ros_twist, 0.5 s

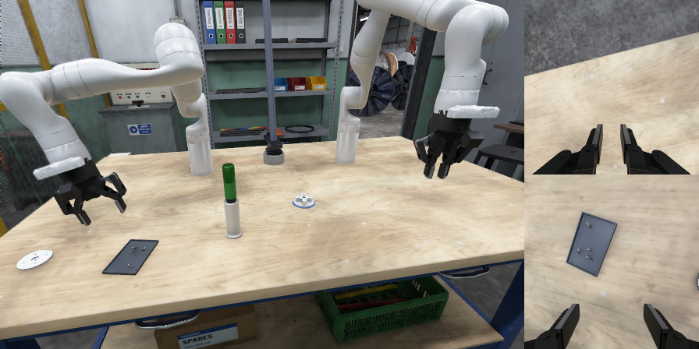R 482 -542 83, 4 22 -97, 15 -96 -22, 80. L 579 300 171, 0 0 -100, -24 -97 0, 24. Camera 1072 -216 415, -91 13 -40, 16 99 -2

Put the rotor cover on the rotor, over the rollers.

right_twist: {linear: {x: 0.070, y: -0.207, z: 0.001}, angular: {x: -0.30, y: 0.14, z: -0.47}}
right_gripper: {position: 0.080}
left_twist: {linear: {x: 0.000, y: 0.000, z: 0.000}, angular: {x: 0.00, y: 0.00, z: 0.00}}
left_gripper: {position: 0.024}
